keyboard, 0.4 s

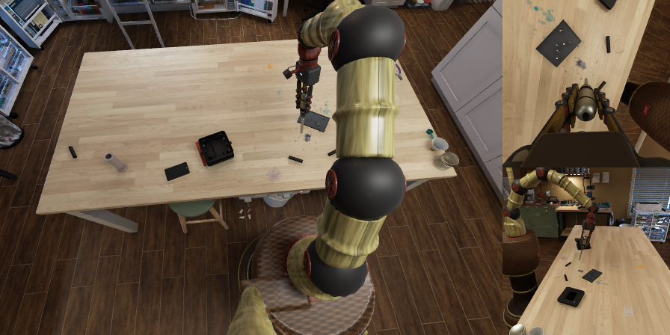R 221 744 621, 11 97 -23, 37 -26 -89, 32. Base. Camera 965, 0 91 42, 100 0 0

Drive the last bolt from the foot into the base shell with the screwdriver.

> d93 r1 w9 i3 e1 j1 x32
